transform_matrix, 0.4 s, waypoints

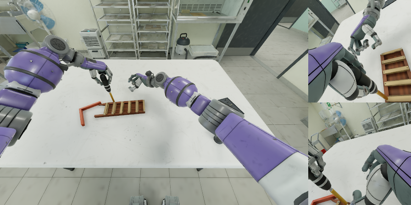R 632 153 906, -21 85 -49, 97 24 0, 29, tips 16 17 107, 16 77 108, 6 43 74, -10 41 66. L 607 263 954, 2 -4 -100, -48 87 -4, 22, tips 16 -25 124, 24 -62 125, 7 -61 126, -10 -43 56. Base. Head 0 50. Camera 164 0 1308, 64 0 -77, 0 -100 0
right matrix: -0.118 0.971 -0.206 0.632 0.471 0.237 0.850 0.153 0.874 0.003 -0.486 0.906; gripper: 0.029; thumb: 0.016 0.017 0.107; index: 0.016 0.077 0.108; middle: 0.006 0.043 0.074; ring: -0.010 0.041 0.066
left matrix: -0.875 -0.483 0.020 0.607 -0.484 0.874 -0.039 0.263 0.001 -0.044 -0.999 0.954; gripper: 0.022; thumb: 0.016 -0.025 0.124; index: 0.024 -0.062 0.125; middle: 0.007 -0.061 0.126; ring: -0.010 -0.043 0.056
base: 0.000 0.000 0.000
head: 0.000 0.873

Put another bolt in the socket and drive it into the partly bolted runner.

right matrix: -0.118 0.971 -0.206 0.631 0.471 0.237 0.850 0.153 0.874 0.003 -0.486 0.906; gripper: 0.028; ring: -0.010 0.041 0.065
left matrix: -0.875 -0.483 0.020 0.607 -0.484 0.874 -0.039 0.263 0.001 -0.044 -0.999 0.955; gripper: 0.007; thumb: 0.016 -0.048 0.118; index: 0.022 -0.054 0.123; middle: 0.006 -0.049 0.120
